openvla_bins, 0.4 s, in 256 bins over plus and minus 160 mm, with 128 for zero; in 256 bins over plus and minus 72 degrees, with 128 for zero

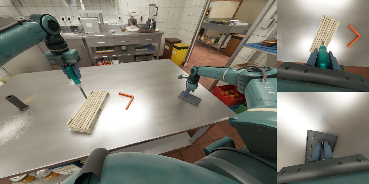R 380 18 735, 0 74 67, 31 -64 71, 11. L -320 -80 462, 0 73 68, 100 -6 7, 35. Base. Head -21 42. Camera 523, 0 -74 -67

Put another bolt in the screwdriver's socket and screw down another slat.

128 130 130 128 128 128 25 128 128 128 128 128 128 0 128 128 128 128 128
